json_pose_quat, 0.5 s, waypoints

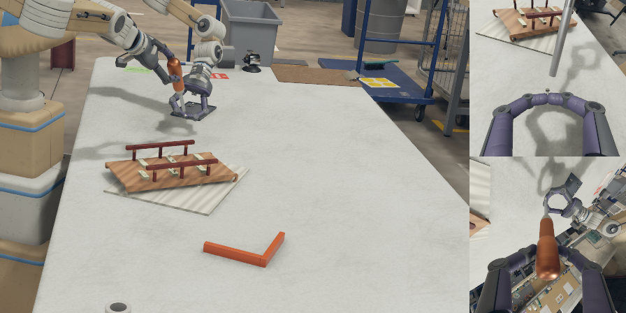R 424 29 222, 39 74 -54, -40 67 63, 29, tips 0 -24 145, 0 22 146. L 418 163 51, -1 -76 -65, -96 -17 21, 0, tips 0 6 129, 0 -6 129. Base. Camera 1027 -1787 739, -21 91 -36, 96 26 9
{"right": {"position": [0.424, 0.029, 0.222], "rotation": [0.275, -0.107, 0.871, 0.393], "gripper": 0.029, "thumb": [0.000, -0.024, 0.145], "index": [0.000, 0.022, 0.146]}, "left": {"position": [0.418, 0.163, 0.051], "rotation": [0.336, 0.723, -0.549, 0.252], "gripper": 0.000, "thumb": [0.000, 0.006, 0.129], "index": [0.000, -0.006, 0.129]}, "base": [0.000, 0.000, 0.000]}

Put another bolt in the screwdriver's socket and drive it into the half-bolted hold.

{"right": {"position": [0.424, 0.029, 0.223], "rotation": [0.275, -0.106, 0.870, 0.394], "gripper": 0.014, "thumb": [0.000, 0.000, 0.135], "index": [0.000, -0.011, 0.129]}, "left": {"position": [0.418, 0.158, 0.059], "thumb": [0.000, 0.002, 0.127], "index": [0.000, 0.007, 0.117]}}
